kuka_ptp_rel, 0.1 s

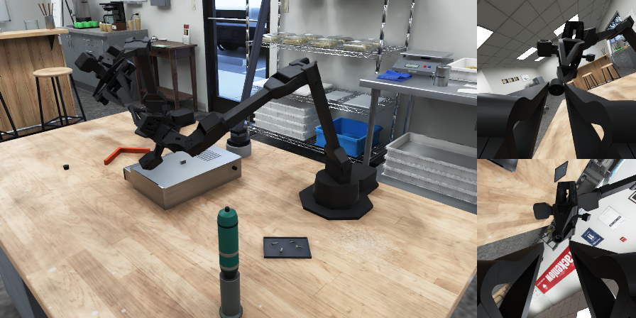R joints 40 21 69 57 42 -15, 457 13 318, 21 91 -35, -57 41 71, 32. L joints 29 21 99 127 68 15, 462 72 296, 16 -94 30, -82 -30 -49, 19. Camera 943 953 587, -64 -65 -41, -71 71 -2

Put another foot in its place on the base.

R: PTP_REL {A1 0.43, A2 1.05, A3 -1.31, A4 -0.51, A5 -0.28, A6 0.77}
R: GRIP(31.8)
L: GRIP(16.0)
